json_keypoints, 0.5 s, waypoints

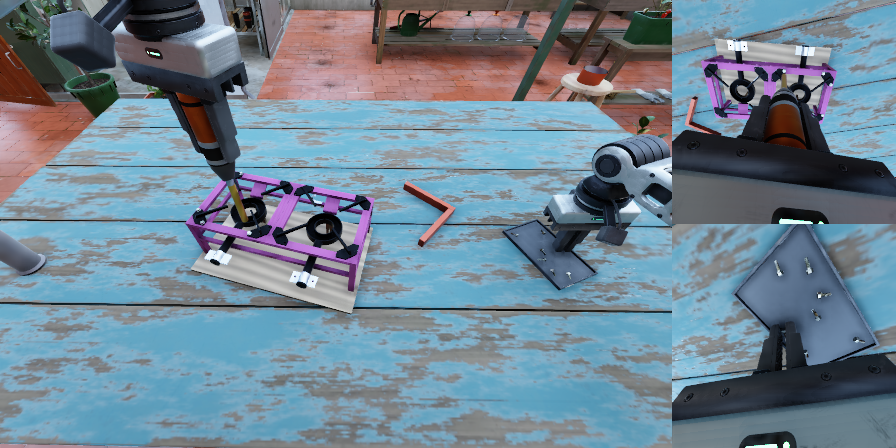R 440 -461 18, -2 -17 -99, 12 98 -17, 6. L 403 146 276, 0 -1 -100, 42 91 0, 34. Base. Head 0 50. Camera 117 0 467, 64 0 -77, 0 -100 0
{"right": {"points": [442.2, -441.5, 136.1, 438.0, -474.3, 19.9, 441.3, -448.3, 15.5]}, "left": {"points": [402.9, 146.5, 395.5, 414.6, 170.3, 275.4, 391.7, 121.3, 275.6]}, "base": [0.0, 0.0, 0.000], "head": [-0.001, 0.871]}

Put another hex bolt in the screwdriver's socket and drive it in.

{"right": {"points": [435.1, -431.3, 142.0, 431.1, -464.4, 25.9, 434.4, -437.8, 21.4]}, "left": {"points": [402.8, 146.5, 396.5, 412.2, 165.7, 276.4, 393.5, 125.6, 276.7]}, "base": [-0.1, 0.0, 0.000]}
